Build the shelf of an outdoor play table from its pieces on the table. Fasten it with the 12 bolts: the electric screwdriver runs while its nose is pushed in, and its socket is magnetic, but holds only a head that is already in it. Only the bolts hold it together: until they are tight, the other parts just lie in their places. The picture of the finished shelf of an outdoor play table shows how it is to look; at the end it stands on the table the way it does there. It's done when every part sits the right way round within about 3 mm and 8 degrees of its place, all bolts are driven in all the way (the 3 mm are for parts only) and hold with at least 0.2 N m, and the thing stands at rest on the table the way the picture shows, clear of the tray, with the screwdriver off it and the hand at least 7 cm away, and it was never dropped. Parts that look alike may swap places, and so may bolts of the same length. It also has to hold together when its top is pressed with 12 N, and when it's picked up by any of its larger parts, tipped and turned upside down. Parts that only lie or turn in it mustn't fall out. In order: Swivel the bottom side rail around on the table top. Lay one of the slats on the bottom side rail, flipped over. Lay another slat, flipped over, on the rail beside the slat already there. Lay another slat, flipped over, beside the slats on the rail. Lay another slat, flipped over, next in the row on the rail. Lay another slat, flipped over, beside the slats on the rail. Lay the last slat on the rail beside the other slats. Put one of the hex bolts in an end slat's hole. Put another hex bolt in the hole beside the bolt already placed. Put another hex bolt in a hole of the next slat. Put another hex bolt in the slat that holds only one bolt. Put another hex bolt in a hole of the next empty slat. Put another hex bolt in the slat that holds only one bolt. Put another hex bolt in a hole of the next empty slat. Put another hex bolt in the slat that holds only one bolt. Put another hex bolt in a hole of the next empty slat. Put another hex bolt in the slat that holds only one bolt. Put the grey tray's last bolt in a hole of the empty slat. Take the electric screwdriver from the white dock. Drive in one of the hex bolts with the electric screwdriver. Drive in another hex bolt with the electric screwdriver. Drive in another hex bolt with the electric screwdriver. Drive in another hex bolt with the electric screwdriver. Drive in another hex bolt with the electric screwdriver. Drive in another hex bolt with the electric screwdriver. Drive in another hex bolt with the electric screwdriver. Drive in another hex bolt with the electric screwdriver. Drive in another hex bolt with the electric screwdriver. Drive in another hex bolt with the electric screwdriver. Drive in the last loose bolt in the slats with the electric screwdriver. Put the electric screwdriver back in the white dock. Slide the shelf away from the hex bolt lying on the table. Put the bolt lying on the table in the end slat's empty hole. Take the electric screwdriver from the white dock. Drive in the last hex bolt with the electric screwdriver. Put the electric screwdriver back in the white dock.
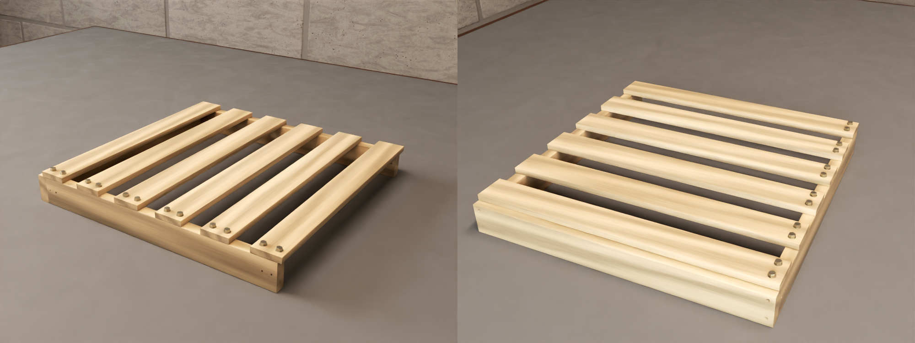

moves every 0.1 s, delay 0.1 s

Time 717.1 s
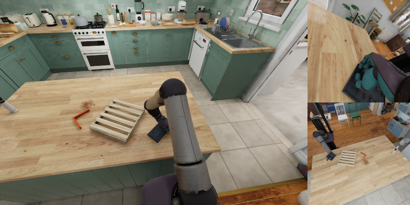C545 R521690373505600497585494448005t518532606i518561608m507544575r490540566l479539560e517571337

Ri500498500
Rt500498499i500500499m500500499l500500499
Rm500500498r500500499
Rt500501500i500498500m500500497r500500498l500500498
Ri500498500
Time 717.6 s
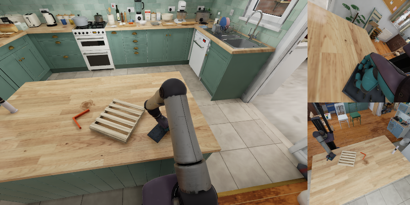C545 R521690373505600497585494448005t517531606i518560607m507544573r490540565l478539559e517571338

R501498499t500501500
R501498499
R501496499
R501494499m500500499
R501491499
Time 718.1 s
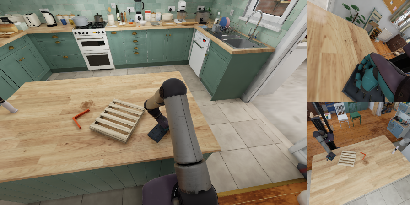C545 R521689373505600497585494448004t517532606i518559608m507544572r491540564l478539558e517570337

R501491499
R501493499
hold
hold
hold
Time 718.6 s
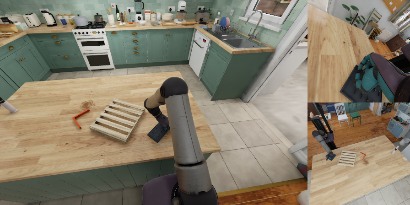C545 R522687373505600497585494448004t517532606i518559608m507544571r491540564l478539558e517569336

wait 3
R500498500500499500500
R500497502500498500500
R499494506500493500500
R498493511500487500500
R496492518500479501500
R494494524500472501500
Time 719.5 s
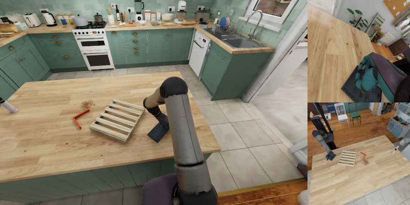C545 R521685377506600497592494461004t517532606i518559608m507544571r491540564l478539558e516568335

R494496528501467501500
R493498530501465501500
R494500530501464501500
R494502531500464501500
R494504530500465501500e499498499
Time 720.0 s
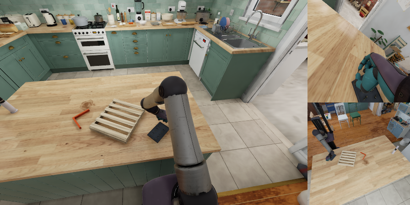C545 R518684390505600500599495512004t517532606i518559608m507544571r491540564l478539558e516566334

R494505529500466501500
R495506526501469501500
R497508522501473501500
R498510516500479501500
R499510510500486501500
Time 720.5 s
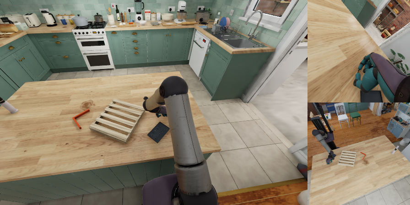C545 R515687402503600502584496555004t517532606i518559608m507544571r491540564l478539558e517567335

R500509505
R501507502
R501505501
R500503500
hold
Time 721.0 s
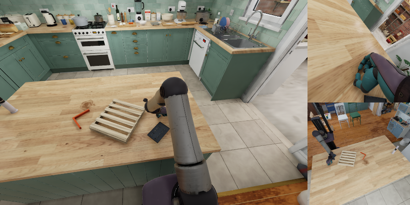C545 R515691403503600502580497560004t517532606i518559608m507544571r491540564l478539558e517569336

hold
hold
Ri500499500
Rt500498500i500502500
Rt500495501i500505500
R501500499500499500500t500495502
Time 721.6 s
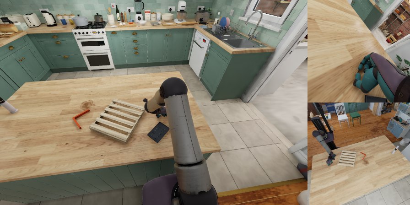C545 R515691403503600502580497559007t517530606i518561608m507544571r491540564l478539558e517569336

Rt500498500i499505500m500500501r500500501l500500501
Rm500500502
hold
hold
Rt500501500
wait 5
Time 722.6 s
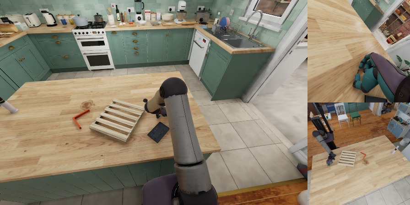C545 R515691403503600502580497560011t517529606i517566608m507544573r491540565l478539558e517569336

Rt499500500
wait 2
R501499499500501500500
R501498499501503500500t500499500
R500496499502506501500
R500495499503512502500m500500501r500500501
R499494499504519503500t501505500i501495500m500500502l501500501
R499494498505526503500
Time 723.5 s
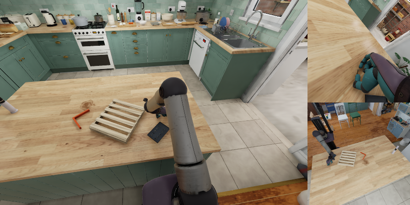C545 R515690403502600504585496552011t517528606i517566608m507544573r491540565l478539559e516569336

R498495497507531503500i501495500
R498495497508533502500i500497500
R498496497508534501500t500501500
R499497497508534501500t500502500e488514505
R498497497508533500500t500500499i500497499m500500499
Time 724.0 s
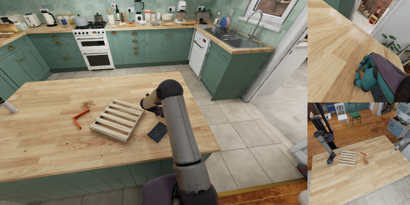C545 R514688403503599515600496506003t518534606i518559608m507544574r491540566l479539559e512574338

R498498497508533499500t500505497i501493497m500500497r499501498l500500498
R498498497507533498500t500499500i500501500m500500499r500500499l500500499
R498499497507534498500t500500501i500503501m499500501r500500501l500500501
R498499498507534497500
R497499498507533496500m500500501
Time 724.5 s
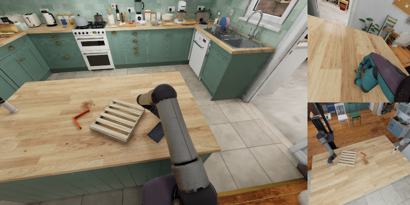C545 R513687402514596522589497455001t518535606i519559608m506544574r490540565l479539559e508582341

R497500498506532495500
R497501499505529496500
R498502499504524496500e502528510
R499502499503516497500
R500502499502509498500
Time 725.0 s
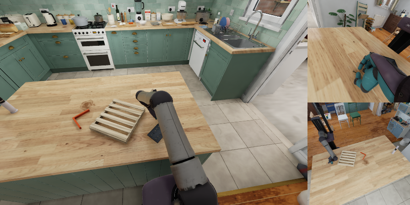C545 R512688402531593520561497421001t518535606i519559608m506544574r490540566l479539560e508594345

R501502499501504500500
hold
hold
R501499499500500500500
hold
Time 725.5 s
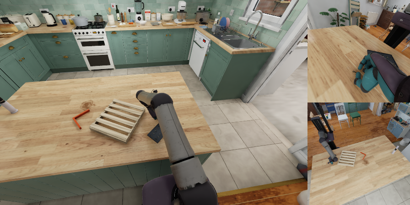C545 R512689402532593519556497417001t518535606i519559608m506544574r490540566l479539560e508596346

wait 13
R502500500500499500500
R503500501500498500500
R506500503500495500500
R508501505500493500500
R509502506500492500500
R508504506500493500500
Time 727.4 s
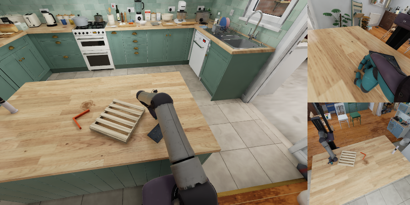C545 R514689403531593521561497421001t518535606i519559608m506544574r490540566l479539560e508595346

R506504503500495500500
R503505501
R502503500
R501502499
R501501499
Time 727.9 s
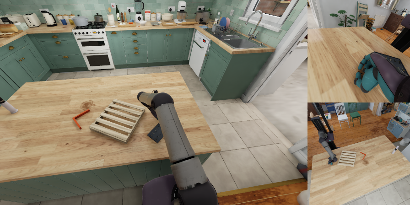C545 R516691405530593522565497424001t518535606i519559608m506544574r490540566l479539560e509596346

hold
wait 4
Rt499504500i500495500
hold
Ri500495500
Rt500499501i501495500
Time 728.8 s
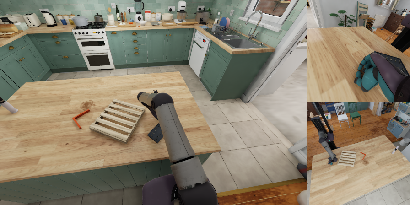C545 R516691405530593522565497424000t517538606i519555608m507543574r490540566l479539560e509596346

Rt500498500i500499499m500500499r500500499l500500499
Rm500500498r500500498l500500498
Rm500500497r500500497l500500497
Rt500502500i500498500
Rm500500498r500501498
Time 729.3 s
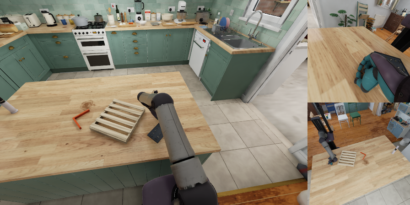C545 R516692405530593522565497424000t518537606i519554608m507544571r490540563l479539557e509596346

hold
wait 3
Rl500501499
R501499499m500500499
R501497499
R501495499i500498499
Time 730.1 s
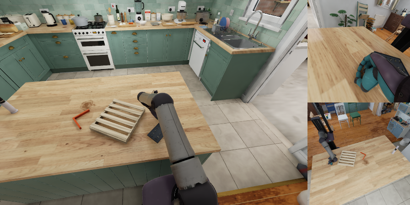C545 R516691405530593522565497424000t518538606i519554608m507544570r490541562l478540556e509596346

R501492500t500502499r500500499
R501490500
R501491500
R501494499
hold
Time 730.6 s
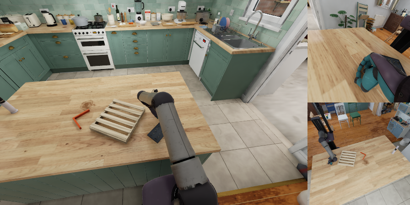C545 R516688405530593522565497424000t518538606i519553608m507544569r490541561l478540556e509594346

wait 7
R501499499
R501498499
R500497500501499500500
R498496500501497500500
R492494502502491499500
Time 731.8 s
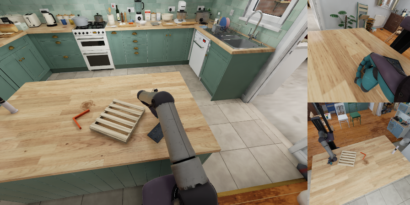C545 R515688405530592523566497425000t518538606i519553608m507544569r490541561l478540556e509593345

R486491503504485497500
R479488506507477495500
R474487507510472493500
R471487508514469492500
R471489507518469492500
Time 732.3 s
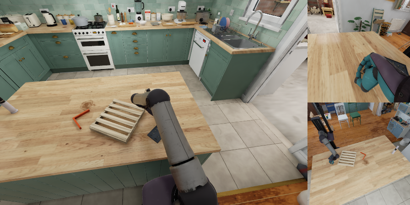C545 R506683409526586543587498452000t518538606i519553608m507544569r490541561l478540556e501584339

R472491506521469493500e468480473
R473492505523470494500
R474493504525471496500
R475493502526472498500
R476494500527473501500
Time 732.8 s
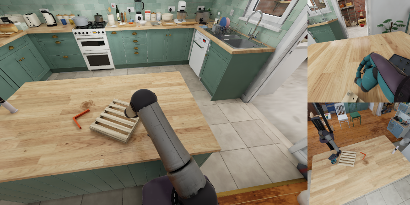C545 R494678413509566575600498491000t518538606i519553608m507544569r490541561l478540556e489577330

R477495499528474503500
R479496499528475505500
R480498499527476506500
R482499500524479507500
R485500500520482507500
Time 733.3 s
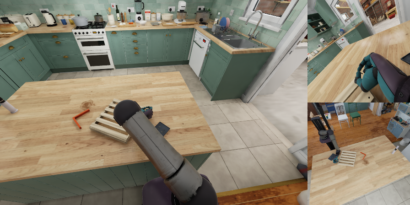C545 R483676414474530592596498528000t518538606i519553608m507544569r490541561l478540556e474583322

R490501500514487506500
R495501499509492504500
R498501499
hold
hold
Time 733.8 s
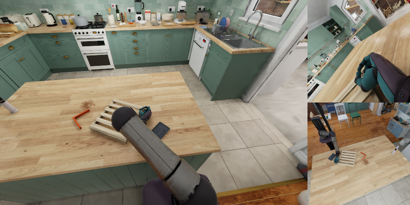C545 R478676414459512590591498542000t518538606i519553608m507544569r490541561l478540556e470592322

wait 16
R500499500
R500500500
R499500501
R499501501
R498501501
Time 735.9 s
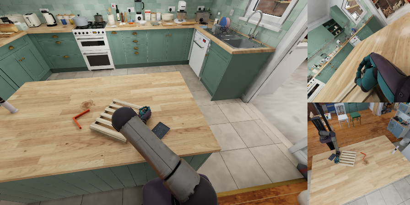C545 R478676415459512590591498542000t518538606i519553608m507544569r490541561l478540556e470593322

R499501501
hold
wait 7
R501500500
R501501500
R501502500
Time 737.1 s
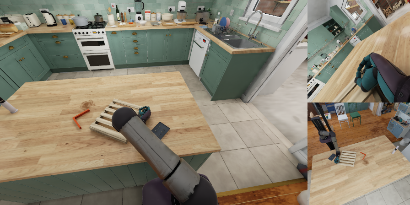C545 R477677415459512590591498542000t518538606i519553608m507544569r490541561l478540556e470594322

hold
R501501499
R502500498
R502500498
R502500498
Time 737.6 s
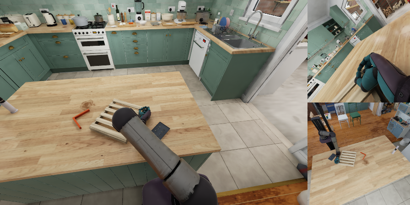C545 R477678415459512590591498542000t518538606i519553608m507544569r490541561l478540556e470594323

R502500498
R502501498
hold
hold
Rt500501500i500499500
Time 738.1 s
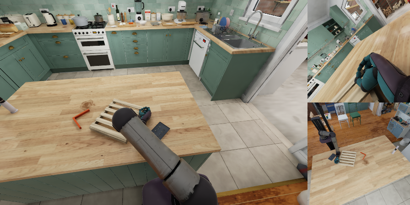C545 R478678415459513590591498542000t518538606i519553608m507544569r490541561l478540556e470595323

Rt500499500i500501500
Rt500497500i500503500
Rt500496500i500504500
Rt500498500i499505500m500500502r500500502l500500501
Rl500499502
